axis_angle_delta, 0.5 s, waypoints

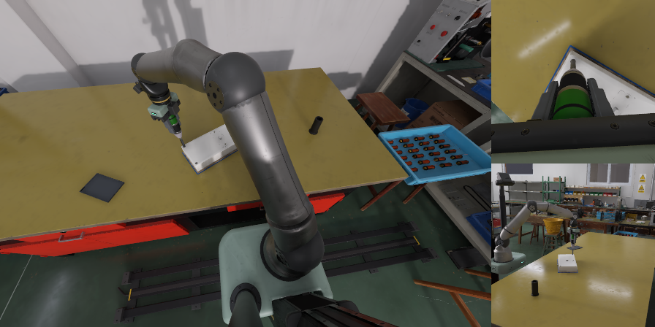R 531 341 177, -1 0 -100, 90 -45 -1, 37. Base. Camera 3 139 642, 55 -9 -83, -16 -99 0

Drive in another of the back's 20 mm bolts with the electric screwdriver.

position: -1.3 -0.6 2.7; rotation: 0.23 0.06 -0.97 0.5; gripper: 0.1
base: 0.0 0.0 0.0
